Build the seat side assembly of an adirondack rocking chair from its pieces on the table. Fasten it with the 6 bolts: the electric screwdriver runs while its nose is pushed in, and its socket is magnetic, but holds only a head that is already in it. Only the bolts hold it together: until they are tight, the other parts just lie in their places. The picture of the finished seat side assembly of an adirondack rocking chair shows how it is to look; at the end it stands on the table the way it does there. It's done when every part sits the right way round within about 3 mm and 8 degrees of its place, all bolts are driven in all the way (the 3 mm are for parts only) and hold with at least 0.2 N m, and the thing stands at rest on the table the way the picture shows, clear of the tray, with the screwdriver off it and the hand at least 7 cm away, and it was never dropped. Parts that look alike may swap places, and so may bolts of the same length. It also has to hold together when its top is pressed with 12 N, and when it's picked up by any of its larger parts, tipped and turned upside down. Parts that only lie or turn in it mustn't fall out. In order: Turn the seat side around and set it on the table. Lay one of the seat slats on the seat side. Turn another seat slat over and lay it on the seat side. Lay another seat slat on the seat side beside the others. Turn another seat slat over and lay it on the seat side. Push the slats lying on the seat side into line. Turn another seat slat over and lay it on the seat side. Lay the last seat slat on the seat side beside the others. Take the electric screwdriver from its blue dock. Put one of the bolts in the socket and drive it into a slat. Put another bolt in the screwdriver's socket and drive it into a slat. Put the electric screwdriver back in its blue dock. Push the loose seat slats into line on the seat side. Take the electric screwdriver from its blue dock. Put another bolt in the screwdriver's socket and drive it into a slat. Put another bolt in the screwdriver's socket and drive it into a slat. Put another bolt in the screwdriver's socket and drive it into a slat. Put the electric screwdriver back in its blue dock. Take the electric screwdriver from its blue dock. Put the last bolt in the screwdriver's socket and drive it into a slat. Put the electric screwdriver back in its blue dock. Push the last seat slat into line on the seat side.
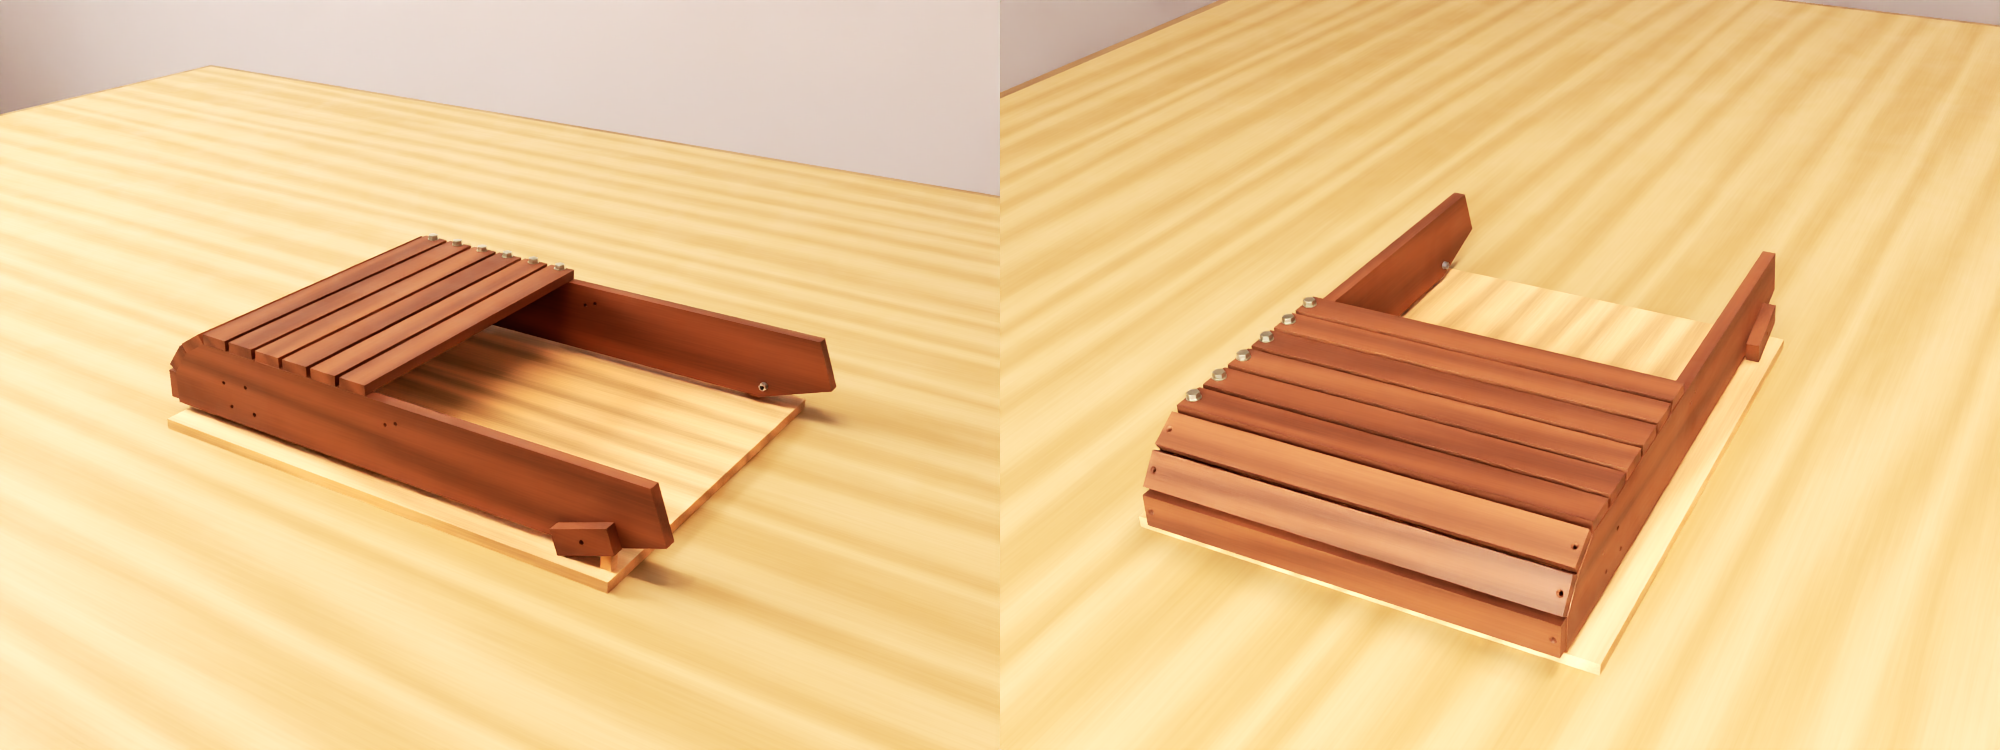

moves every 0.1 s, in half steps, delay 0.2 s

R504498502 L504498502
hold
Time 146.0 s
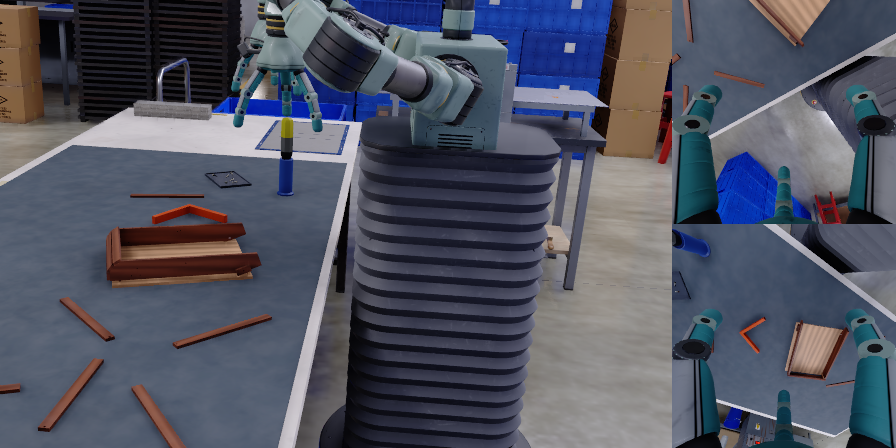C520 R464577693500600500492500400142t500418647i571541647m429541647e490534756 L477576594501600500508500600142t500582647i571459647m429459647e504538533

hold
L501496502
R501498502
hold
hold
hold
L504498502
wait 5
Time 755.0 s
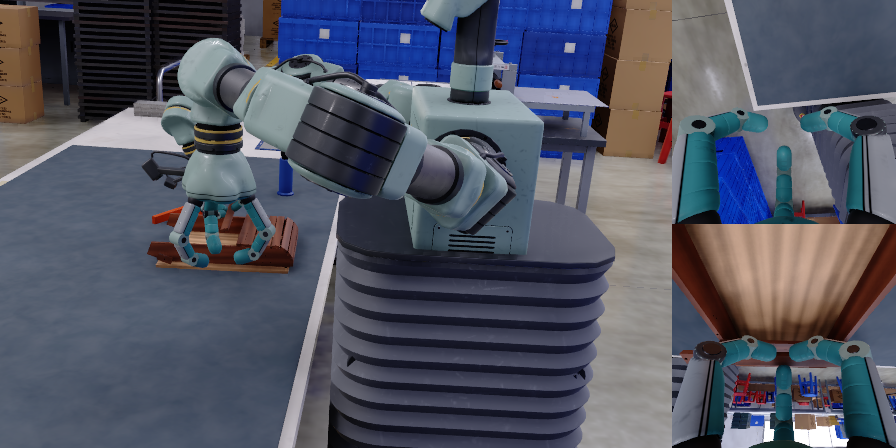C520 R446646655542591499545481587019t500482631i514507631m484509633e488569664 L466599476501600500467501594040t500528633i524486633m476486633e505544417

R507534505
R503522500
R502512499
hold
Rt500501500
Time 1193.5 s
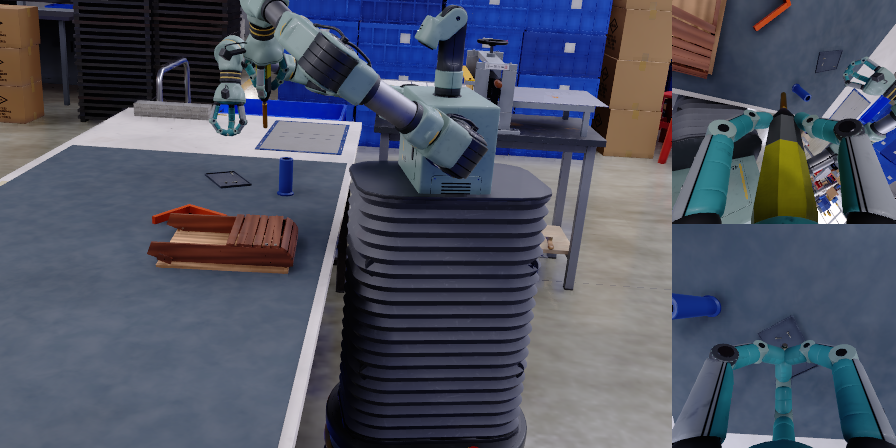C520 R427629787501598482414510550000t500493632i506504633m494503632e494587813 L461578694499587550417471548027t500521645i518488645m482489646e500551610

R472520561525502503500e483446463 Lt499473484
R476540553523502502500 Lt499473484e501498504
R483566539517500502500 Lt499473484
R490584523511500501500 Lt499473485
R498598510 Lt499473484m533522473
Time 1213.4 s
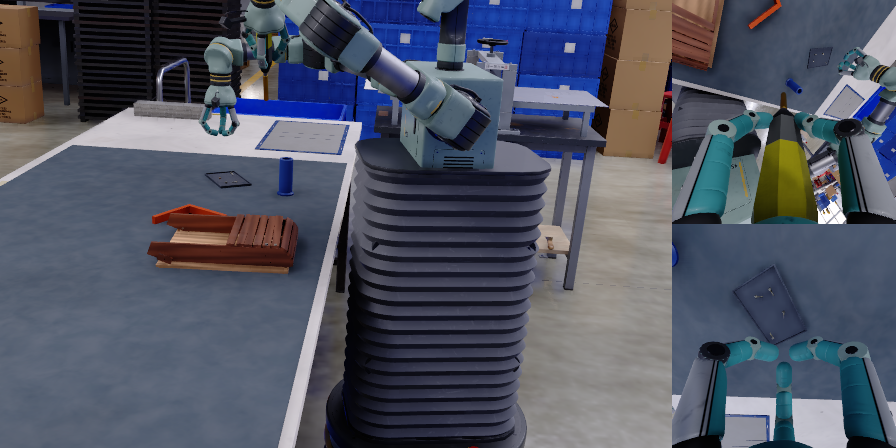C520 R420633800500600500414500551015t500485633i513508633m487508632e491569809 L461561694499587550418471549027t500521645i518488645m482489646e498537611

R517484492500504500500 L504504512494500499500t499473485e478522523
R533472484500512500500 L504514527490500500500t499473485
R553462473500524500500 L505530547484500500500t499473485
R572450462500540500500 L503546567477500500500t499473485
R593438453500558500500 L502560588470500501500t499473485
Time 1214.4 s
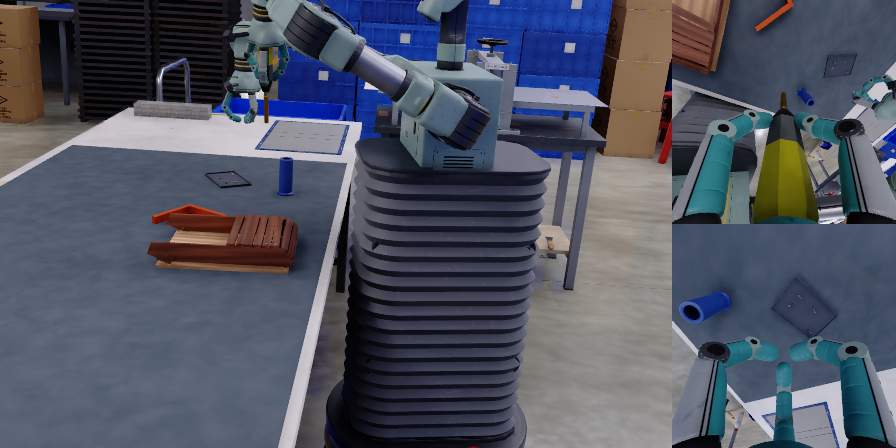C520 R443617789499600500451499587015t500485633i513508633m487508632e506562822 L460578716500597524417486554027t500521645i518488645m482489646e490539641

R617426438499592498500 L501568597466500502500t499473485
R614432444499588498500 L503556580473500504500t499473485e520536646
R606438450499580498500 L504542559480500504500t499473485
R588448457499568498500 L507526538488500502500t499473484
R568460466500552497500 Lt499473484
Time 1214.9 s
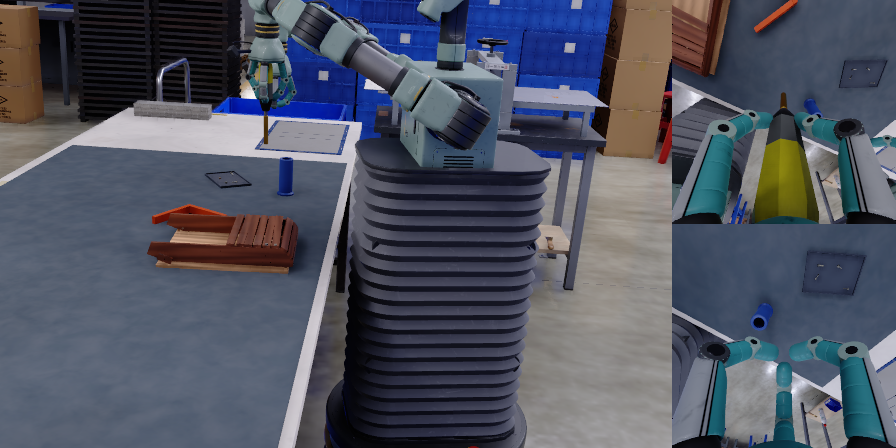C520 R465604779499600500509500600015t500485633i513508633m487508632e515559827 L459592734499600502417498556027t500521645i518488645m482490646e493543671

R547474475500534497500 L505502506t499473485
R527486486500518497500 Lt499473485
Lt499473485
Lt499473485
Lt499473485
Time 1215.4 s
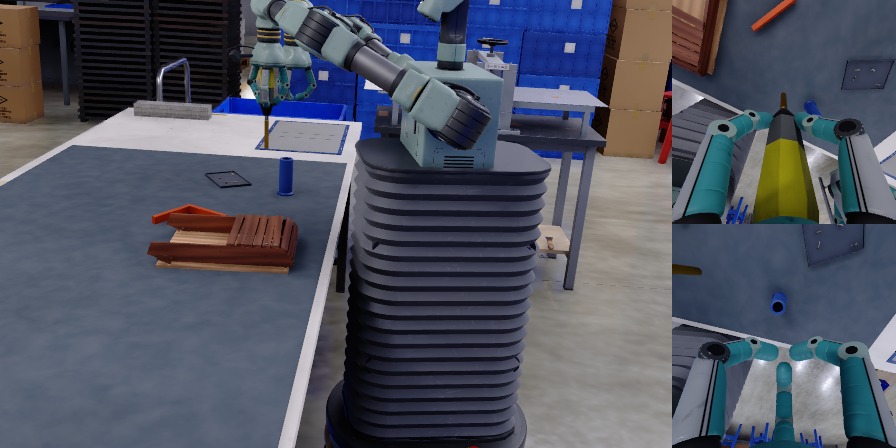C520 R474599774500600500533500595015t500485633i513508633m487508632e516558827 L459594737499600500417499556027t500521645i518488645m482490646e494545676

Lt499473485
Lt499473485
Lt499473485
Lt499473485
Lt499473485
Lt499473485 B500498497
R503496497 Lt499473485 B499492484
Lt499473485 B498484466
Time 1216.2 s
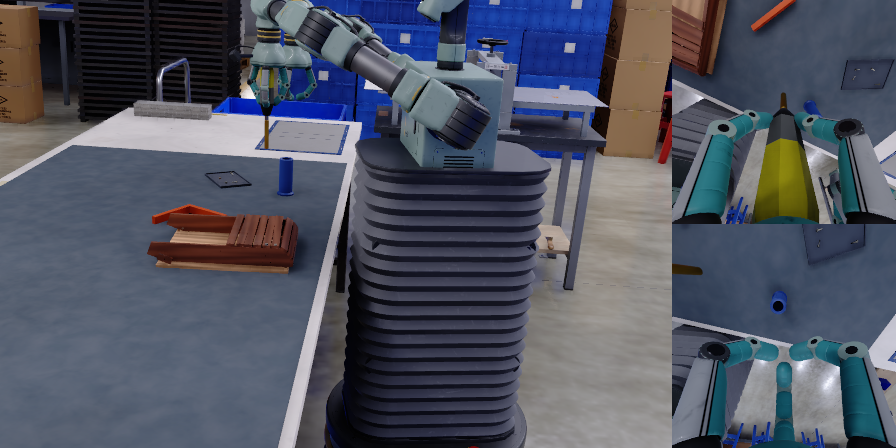C520 R474599774500600500533500594015t500485633i513508633m487508632e517558828 L459594737499600500417499556027t500521645i518488645m482490646e494545676

Lt499473485 B496477450
Lt499473485 B496474446
L505496503498500501500t499473485 B497477453
Lt499473485 B498485470
Lt499473485
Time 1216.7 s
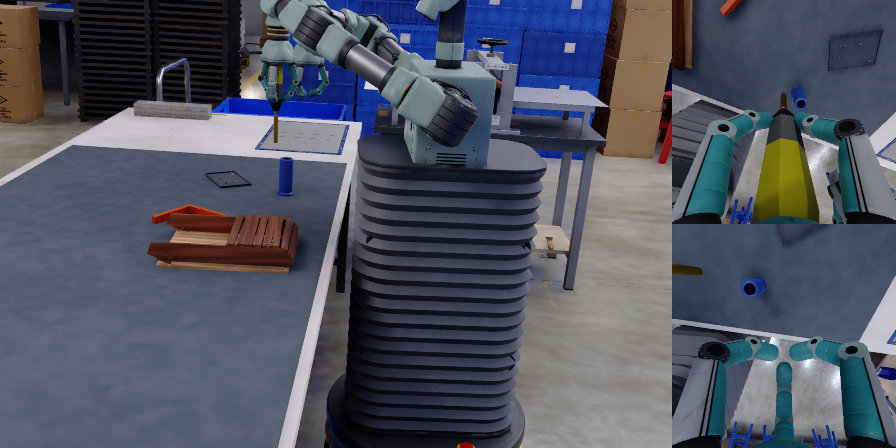C520 R486599797500600500545500589015t500485633i513508633m487508632e538558845 L467594763499600500426499567027t500521645i518488645m482490646e493545699

R496492480503500500500 Lt499473484
Lt499472485m533521474
Lt499473485
Lt499473485
Lt499472484
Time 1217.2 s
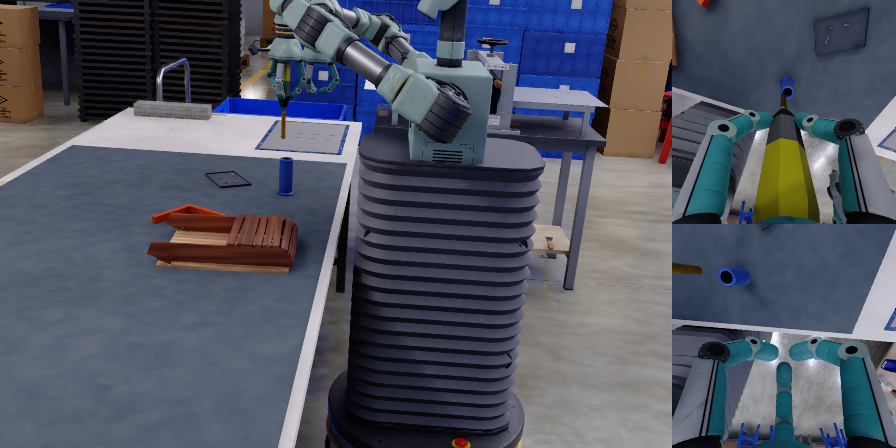C520 R489599800500600501548500588015t500485633i513508633m487508632e540558847 L468594766499600500428499569027t500521645i518488645m482490646e493545701

Lt499472484
Lt499472484
Lt499472484
Lt499472484
Lt499472484
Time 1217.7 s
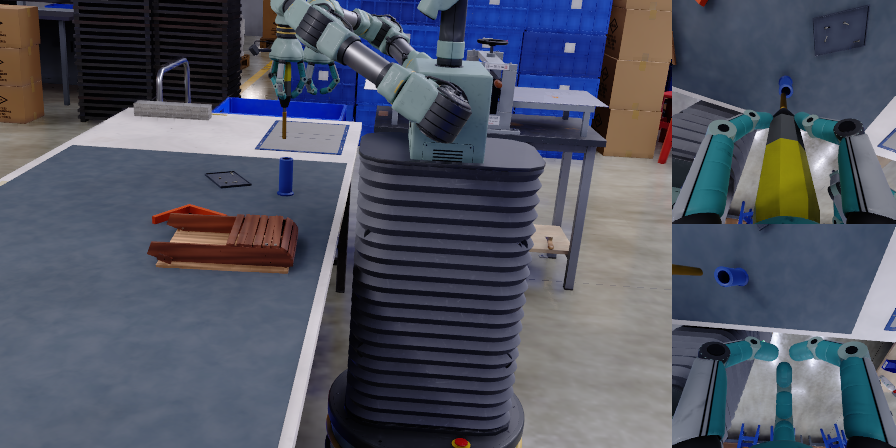C520 R490599802499600500549500587015t500485633i513508633m487508632e540558847 L469594768499600500428499569027t500521645i518488645m482490646e493545701

Lt499472484
Lt499472484
Lt499472484
Lt499472484
Lt499472484
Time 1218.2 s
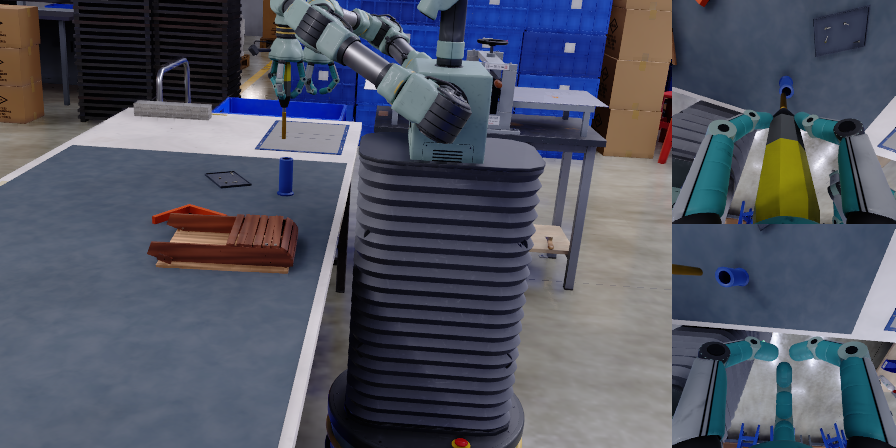C520 R490599802499600500549500587015t500485633i513508633m487508632e540558847 L469594768499600500428499569027t500521645i518488645m482490646e493545702

Lt499472484
L505500496t499472484
L506506498t499472484
L506512498t499472484
L507516499t499472484
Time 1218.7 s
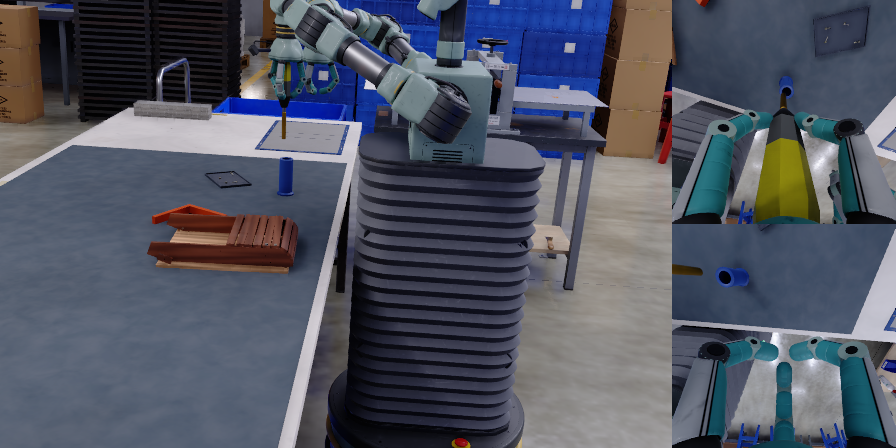C520 R490599802499600500548500587015t500485633i513508633m487508632e540558847 L469595768499600500428499569027t500521645i518488645m482490646e493545701

L506518501500502500500t499472484
L505516503t499472484
L504510502t499472484
Lt499472484
Lt499472484
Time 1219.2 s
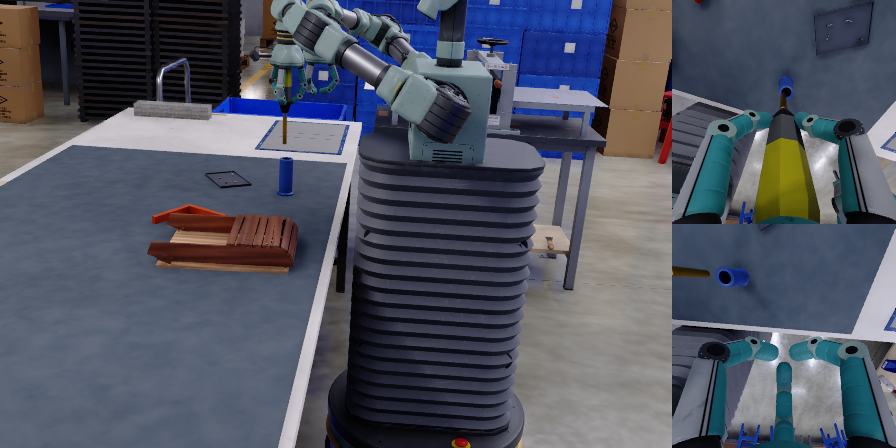C520 R490599802500600500548500587015t500485633i513508633m487508632e540558847 L469599769499600500428500570027t500521645i518488645m482490646e492547702

Lt499472484
Lt499472484
L503496497t499472484
Lt499472484
Lt499472484
Lt499472484
Lt499472484
Lt499472484
Lt499472484
Lt499472484
Lt499472484
Lt499472484
Lt499472484
Lt499472484
Lt499472484
Lt499472484
Lt499472484
Lt499472484
Lt499472484
Lt499472484
Lt499472484
Lt499472484
Lt499472484
Lt499472484
L505500496t499472484
L504506499t499472484
L507518502t499472484
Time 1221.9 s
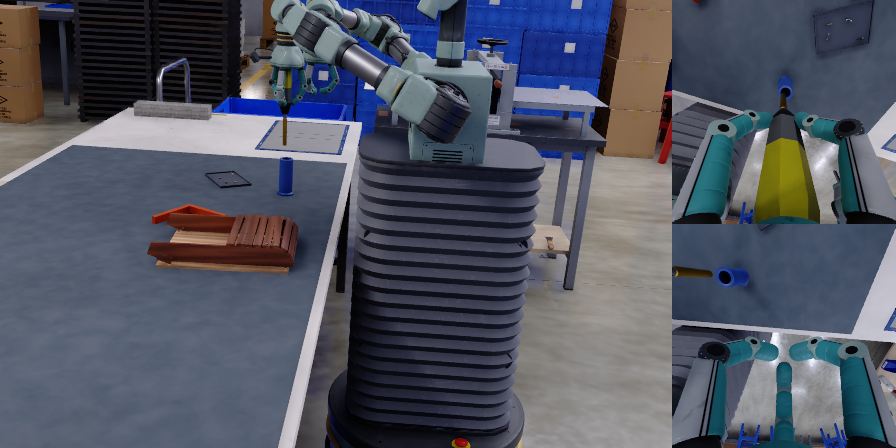C520 R490599802500600500548500587015t500485633i513508633m487508632e540558847 L469599769499600500428500570027t500521645i518488645m482490646e492547702

L508532504501500502500t499472484
L512546506t499472484
L511554504t499472484
L508560504t499472484
L506564501t499472484
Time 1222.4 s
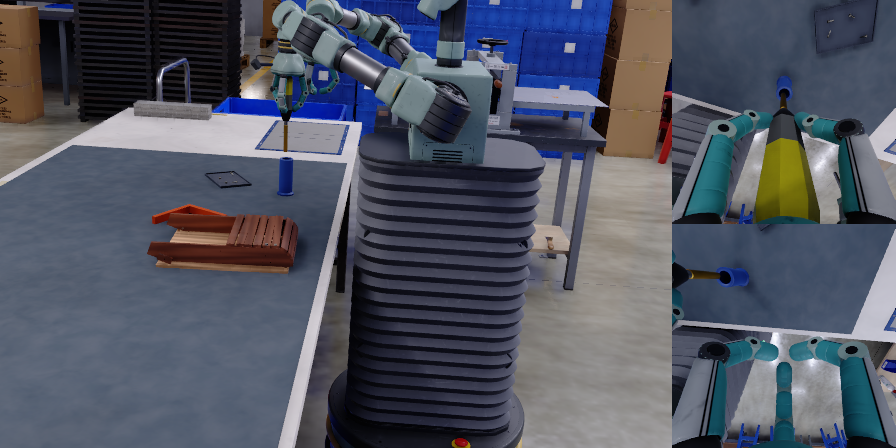C520 R490599802499600500548500587015t500485633i513508633m487508632e540558847 L470606770498600500428499570027t500521645i518488645m482490646e490551702

L503564500t499472484
L503562497t499472484
L503560497t499472484
L505560496t499472484m533520474
L505558496t499472484
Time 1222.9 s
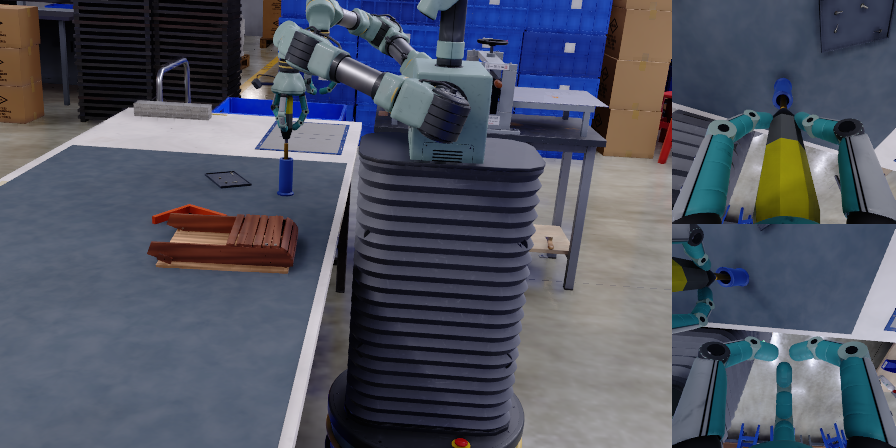C520 R490599802500600500548500587015t500485633i513508633m487508632e540558847 L471620771498600500428499570027t500521645i518488645m482490646e487559702

L506556498t499472484
L506546498t499472484
L506536498t499472484
L505524496t499472484m533521474
L502514496t499472484
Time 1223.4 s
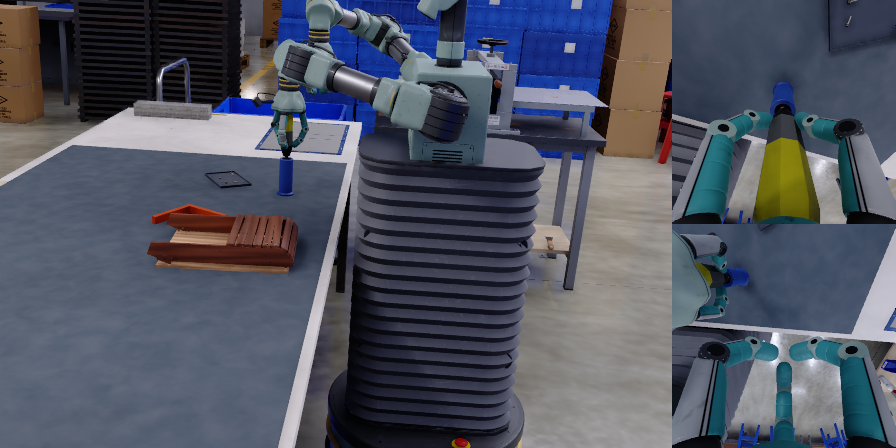C520 R490599802500600500548500587015t500485633i513508633m487508632e540558847 L471631771498600500428499570027t500521645i518488645m482489646e485566701

Lt499472484
Lt499472484
Lt499472484
Lt499472484
Lt499472484
Lt499472484
Lt499472484
Lt499472484
Lt499472484
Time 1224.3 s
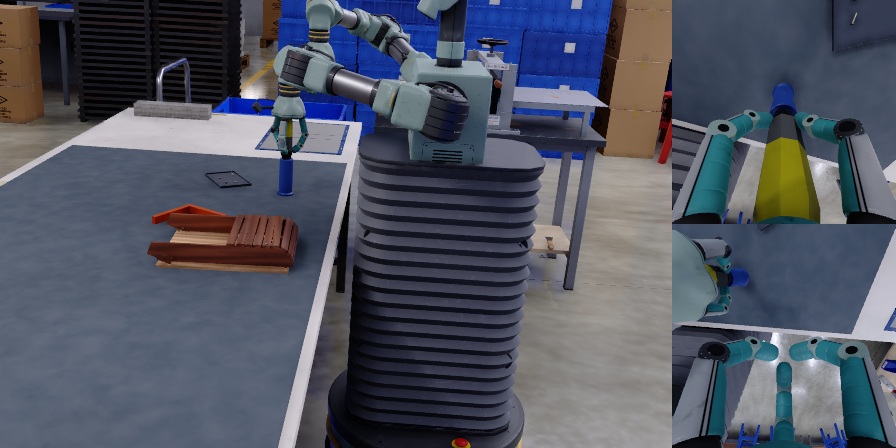C520 R490599802500600500548500587015t500485633i513508633m487508632e540558847 L471633771498600500428499570027t500521645i519488645m482489646e484568701

Lt499472484
L503498497t499485493i483512490m518512489
Lt500499500i499500500m501500500
Lt500502500i501499500m499499500
Lt500503500i502499500m498499500
Lt500503499i502499499m497499499
L502496499t500508500i507497500m492496500
Lt500517501i516492500m484491500
Lt500516501i515493501m485492501
hold
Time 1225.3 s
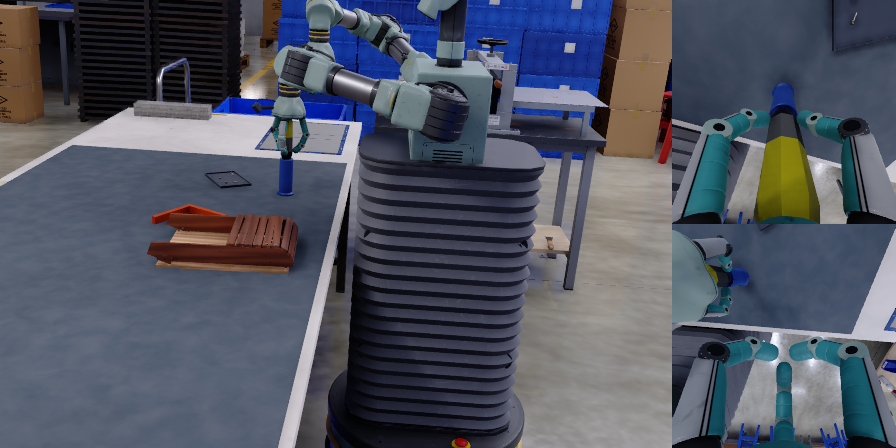C520 R490599802499600500548500587015t500485633i513508633m487508632e540558847 L471633771498600500428499570040t500529645i524485646m476486646e484568701

hold
Lm498499500
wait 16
L502498496
R503498497
Re498490504
R503500497 L503498497
Re498478507 L503498497
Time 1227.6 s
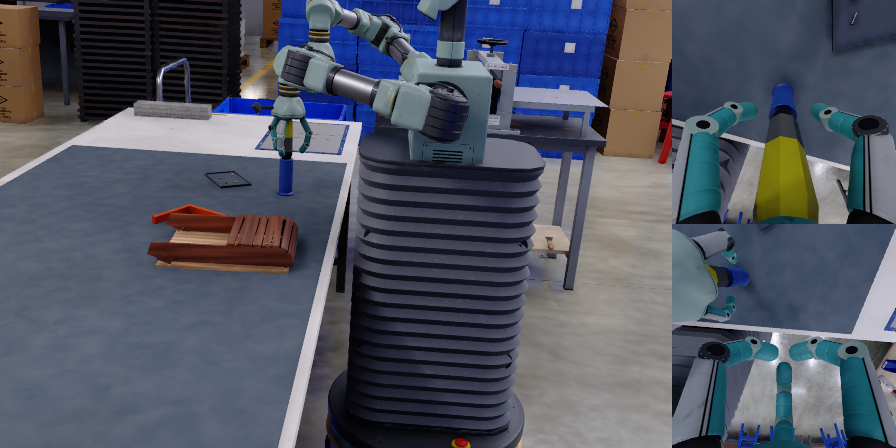C520 R490599802499600500548500587015t500485633i513508633m487508632e540558847 L471633771498600500428499570069t500542646i537479646m463479647e484568701

Re499476508
Re499470508
Re499470508
Re499472508
Re498472507
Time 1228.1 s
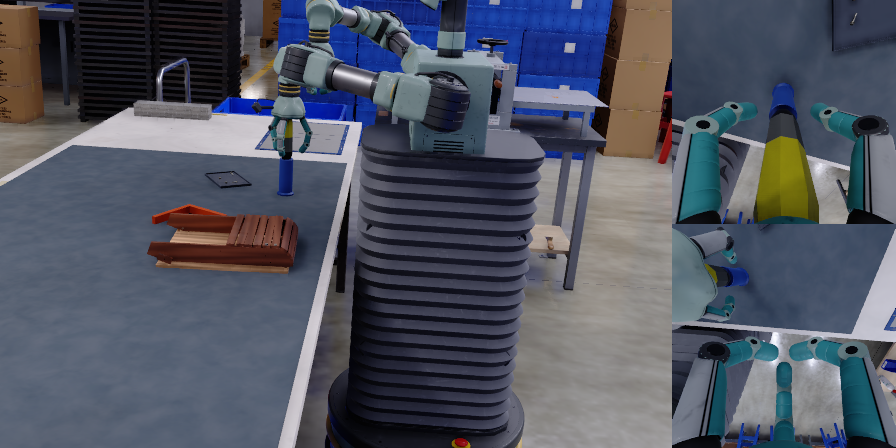C520 R490599802500600500548500587015t500485633i513508633m487508632e541553848 L471633771498600500428499570069t500542646i537479646m463479647e483564702

R500496497e499472506
Re498472504
hold
R503496497e500480503 L503496497
L503496497
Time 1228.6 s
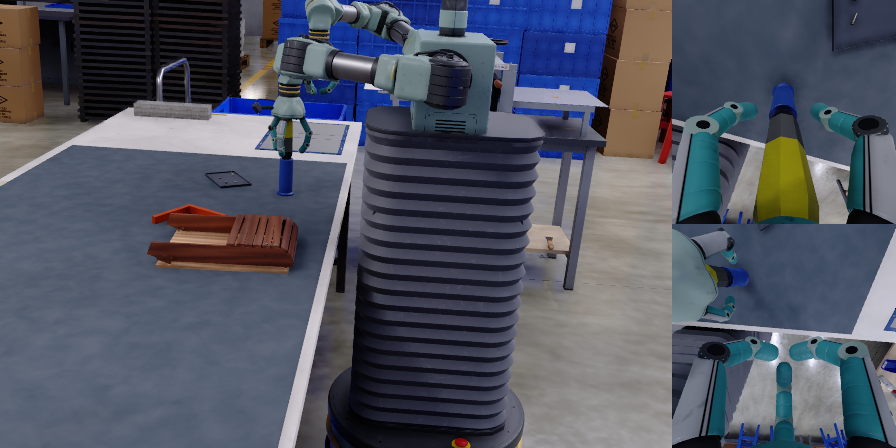C520 R490599802500600500548500587015t500485633i513508633m487508632e541547850 L471634771498600500428499570069t500542646i537479646m463479647e483561702

hold
hold
hold
hold
hold
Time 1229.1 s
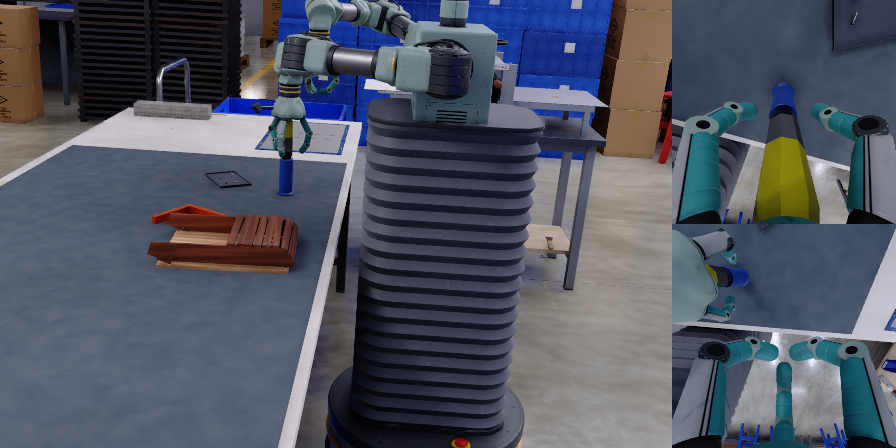C520 R490599802500600500548500587015t500485633i513508633m487508632e541546850 L471634771498600500428499570069t500542646i537479646m463479647e483560702

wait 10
L502486499
L502474499
L500450497
L502428496
L502404496
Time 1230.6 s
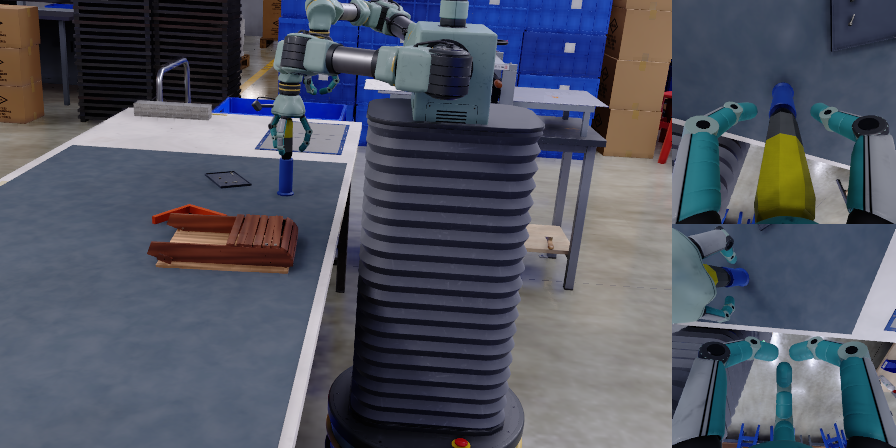C520 R490599802499600500548500587015t500485633i513508633m487508632e541546850 L471631771498600500428499570069t500542646i537479646m463479647e483558702

L503386497
L506372501
L507364499
L506370501
L502384499
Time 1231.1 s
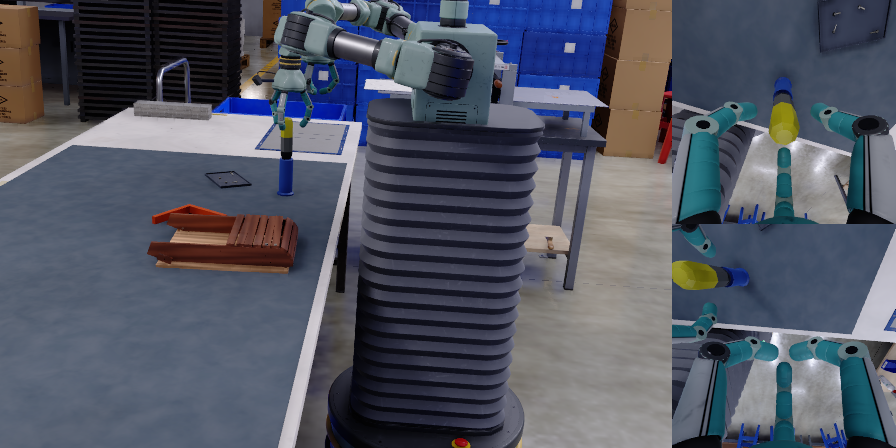C520 R490599802499600500548500587015t500485633i513508633m487508632e541545850 L471609771498600500428499570069t500542646i537479646m463479647e485544702

L500410497
L502436496
L503462495
hold
hold
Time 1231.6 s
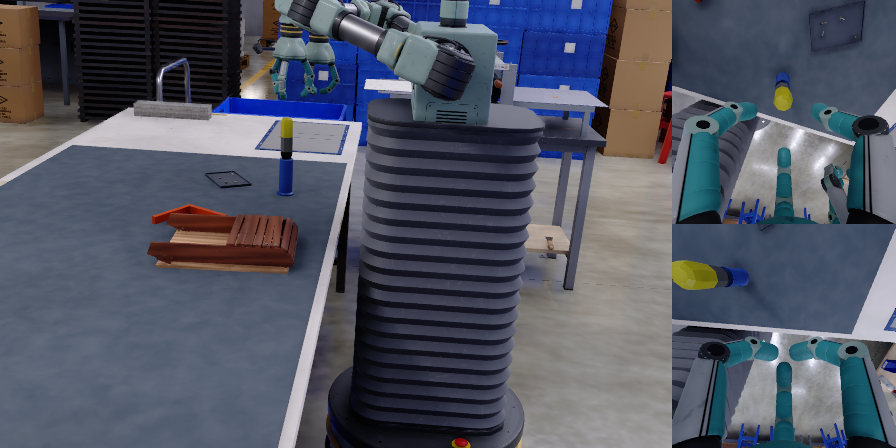C520 R490599802499600500548500587015t500485633i513508633m487508632e541545850 L471592771498600500428499570069t500542646i537479646m463479647e488533702

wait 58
L504496492t500507500i506496500m494496500
L502498480500502500500t500516500i513492500m487492500
L503500462500506500500t500523500i520488500m480488500
L498504434500510500500t500526500i523487500m477487500
R499498493t500493500i506503500m494503500 L497508407500514500500t500524501i523487500m478487500
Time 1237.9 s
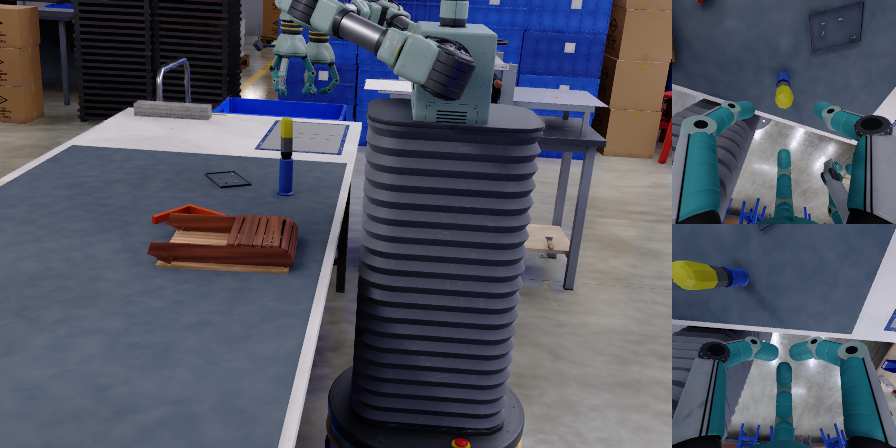C520 R490599802499600500548500587015t500485633i513508633m487508632e541545850 L471592770498600500429499570088t500553647i545474647m455474647e487532700

R496498480500496500500t500485501i513508500m487507500 L495510383500518500500t500515500m484491499
R490500462500492500500t500482504i519511508m480511508 L495508367499522498500t500507500e452504371
R481498435500486500500t500480511i522513514m478513514 L496504359499524498500t500504499
R471500410500482500500t500473512i520512511m480512511 L497502356499524498500t500502499
R465500387500478500500t500473509i524514507m476514507 L498504352499524498500
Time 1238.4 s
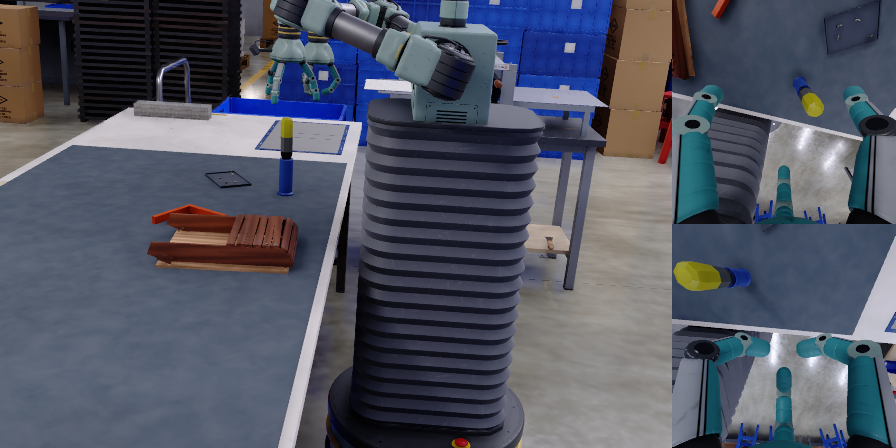C520 R489599799500600500546500589046t500469635i527516637m473516637e537545848 L470594751498600500437499578142t500580647i571459647m429459646e478531678

R461502369500474500500t500472503i525515502m475514502 L500508351499524498500
R459500361500472500500t500472501i526515501m473515501 L502510349499524498500
R457500358498470501500t500481501i519511500m481511500 L503512351499524498500
R457500358498472501500i511506499 L500510351499524498500
R456500360498472501500t500495500 L498508352499524498500
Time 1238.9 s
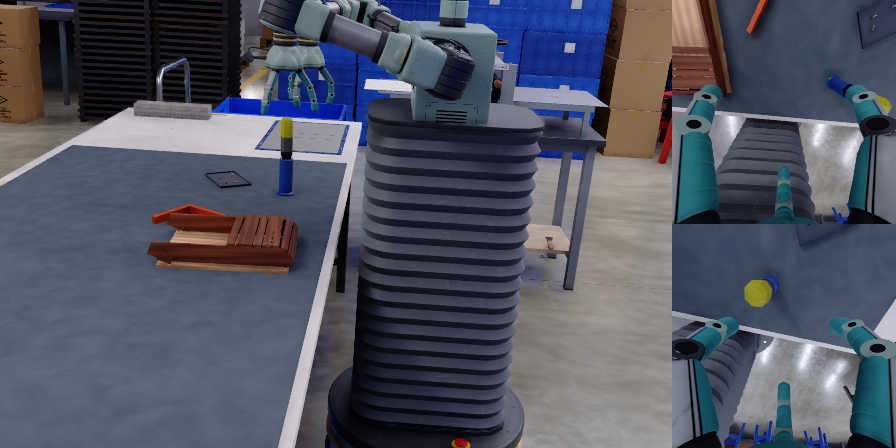C520 R481600776500600500532500595132t500427647i564537647m436537647e515541835 L470595722499600500451499587142t500581646i571459647m429459646e476531649

R454498360500472500500t500496499 L496506352499524498500
R451498360500472500500t500497499 L494506353499524498500
R452504364498472501500 L493506354499524498500
R459514379498474501500 L491508355500524500500
R469532404498480501500 L494508356500524500500
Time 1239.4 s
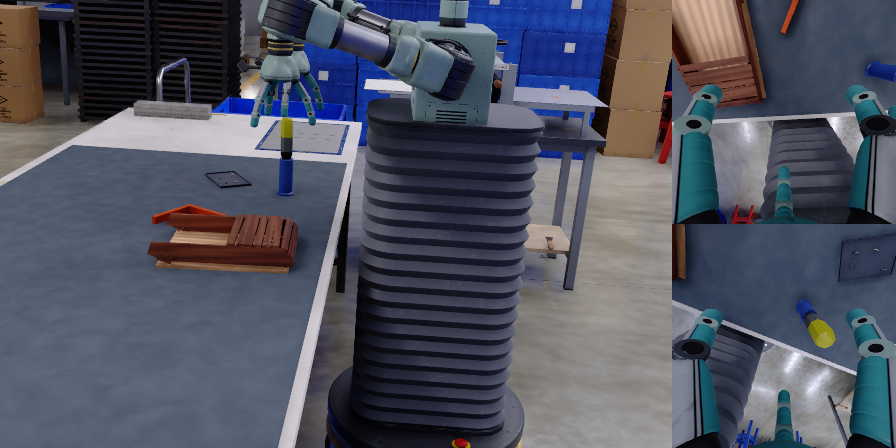C520 R472600749500600500513500599142t500418647i571541646m429541647e495539812 L469597693499600500466500594142t500581646i571459647m429459646e482532622

R479552432498484501500 L498508358500524500500
R487576459 L500504361499524498500
R494592479 L502504362499524498500
R499602496 L500502361497524500500
R503604503 L499506362497524500500
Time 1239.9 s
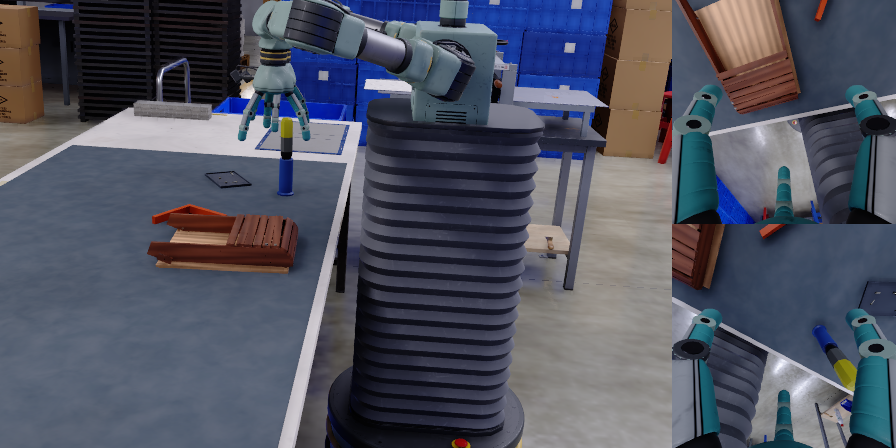C520 R466609732500600500500500600142t500418647i571541646m429541647e487545799 L468599665500600501482499598142t500581646i571459647m429459646e497535598

R505604506 L495514370497522500500
R507600505 L495528386499518498500
R507594505 L498544412499514498500
R505580503 L499560439500510500500
R503560503 L502578468
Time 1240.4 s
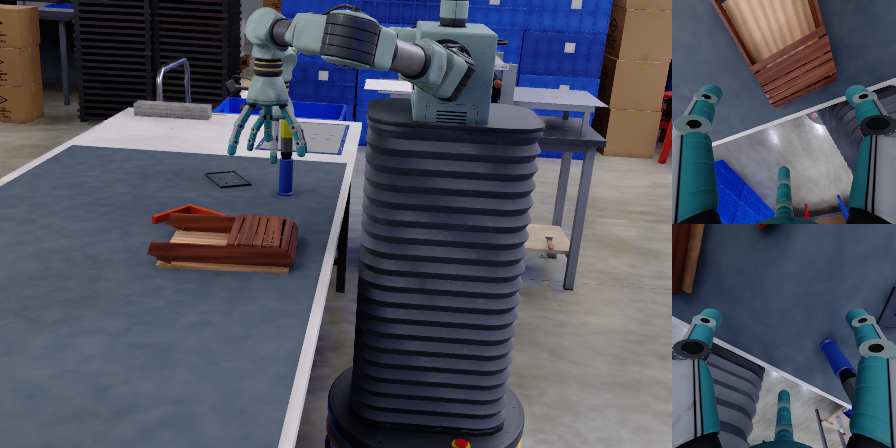C520 R466630732500600499500501600142t500418647i571541646m429541647e485559799 L467602639501600501496499600142t500581646i571459647m429459646e512540583

R503540503 L501590486498504501500
L503598497
L504602499
R503500500 L507604502
L505600503
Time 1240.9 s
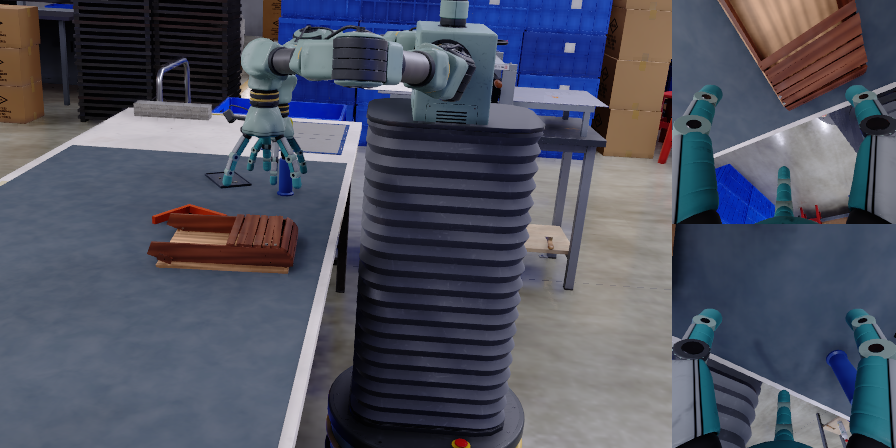C520 R466640732500600499500501600142t500418647i571541646m429541647e485565798 L467619633501600500500500600142t500581646i571459647m429459646e512548581

L504590505
L499576506e479530512
L501556504
L500536503
L501518502
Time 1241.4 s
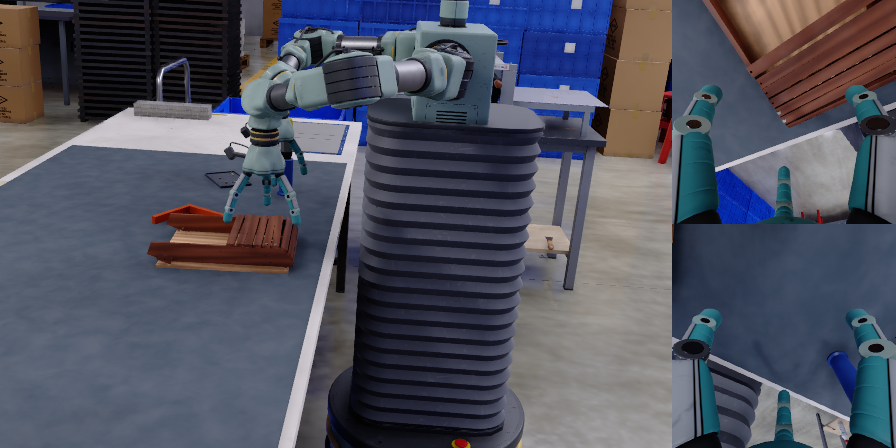C520 R467640732500600499500501600142t500418647i571541646m429541647e485564798 L467638633501600500500500600142t500581646i571459647m429459646e509556582

hold
hold
hold
hold
hold
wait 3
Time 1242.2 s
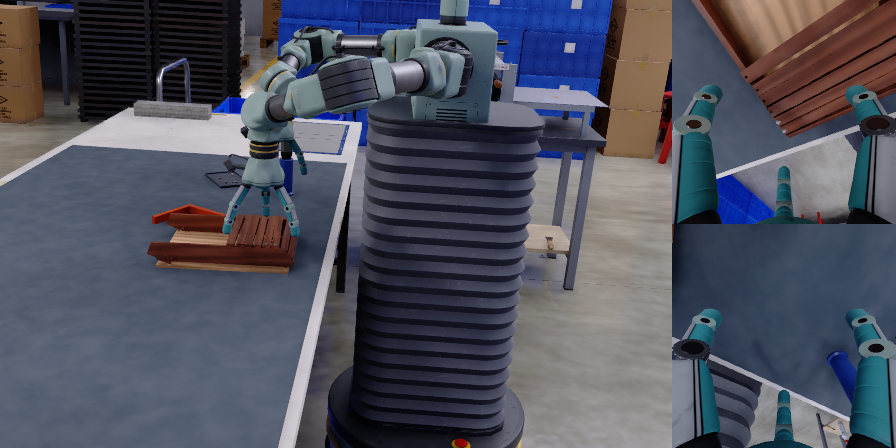C520 R466640732500600499500501600142t500418647i571541646m429541647e485564798 L467641633501600500500500600142t500581646i571459647m429459646e508557582

B500501500
B500509500
B500523500
B500539499
R501496489503500500500 B500548499
B501552499
B501548499
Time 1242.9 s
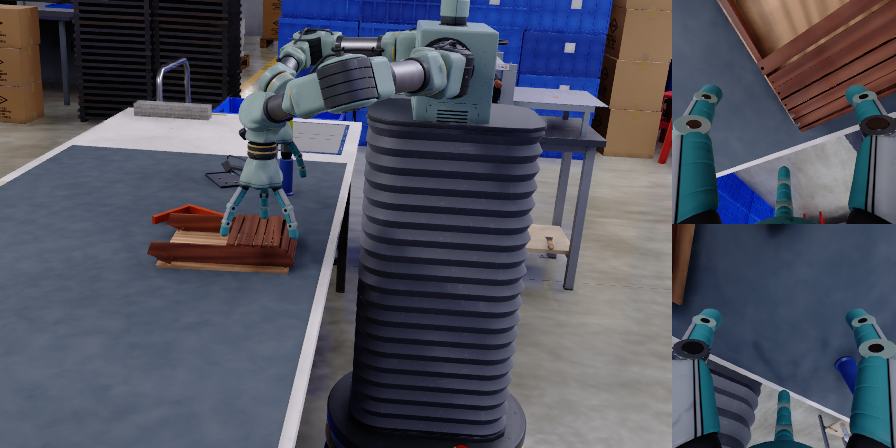C520 R466640720500600499500501600142t500418647i571541646m429541647e484564785 L466641621501600500501500600142t500581646i571459647m429459646e507557570

B500537499
B500521499
hold
hold
hold
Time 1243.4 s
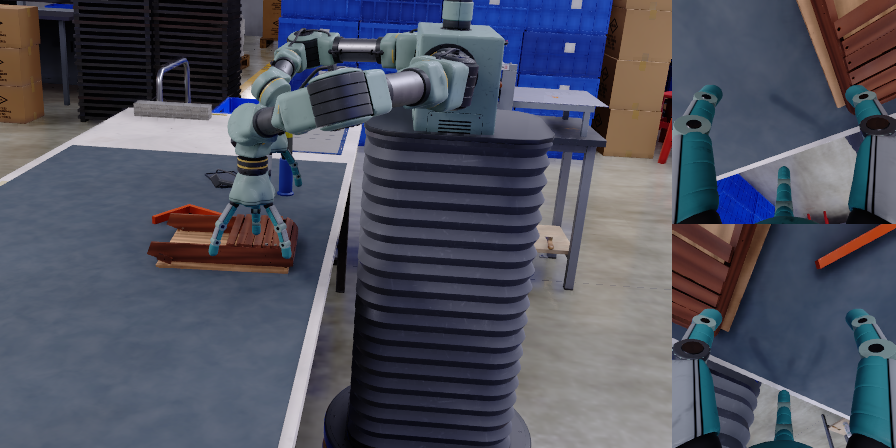C520 R464640704500600500501500600142t500418647i571541646m429541647e484564771 L464641604501600501501499600142t500581646i571459647m429459646e505556555

L502500496
hold
hold
hold
hold
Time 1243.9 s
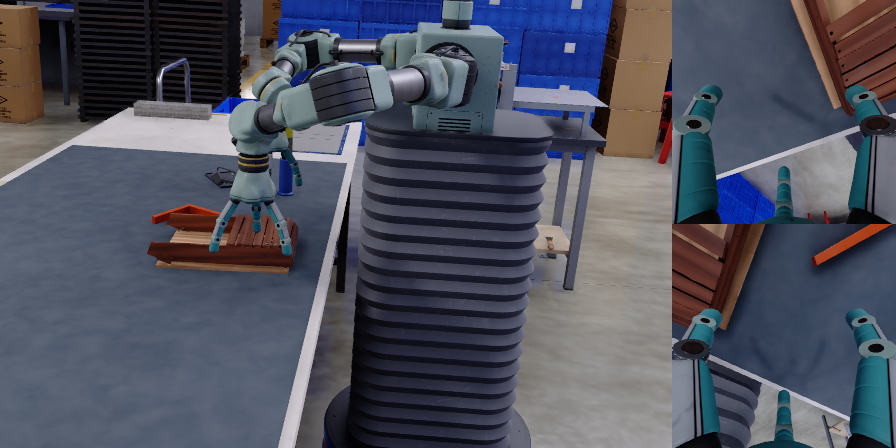C520 R464640704500600500501500600142t500418647i571541646m429541647e483564770 L464642605501600500501500600142t500581646i571459647m429459646e506557555

hold
hold
hold
hold
hold
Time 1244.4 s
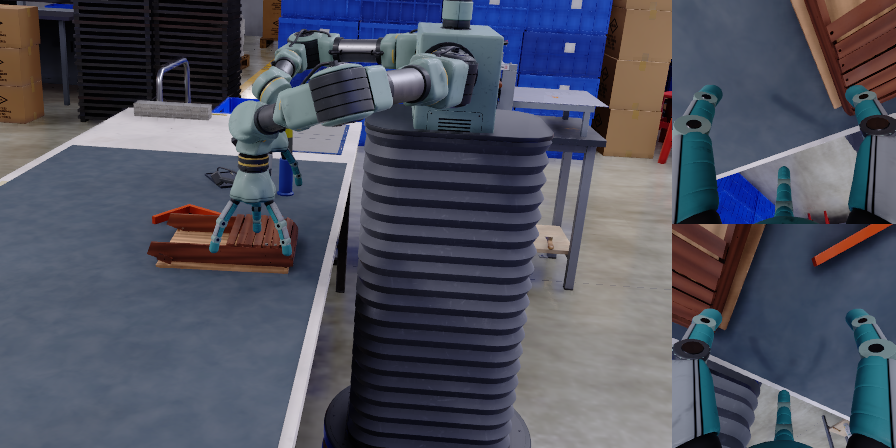C520 R464640705500600500501500600142t500418647i571541646m429541647e483564770 L464641606501600500501500600142t500581646i571459647m429459646e505557555

hold
hold
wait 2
R502500499 L503498500
R500504497 L502500499
R501506494 L502504496
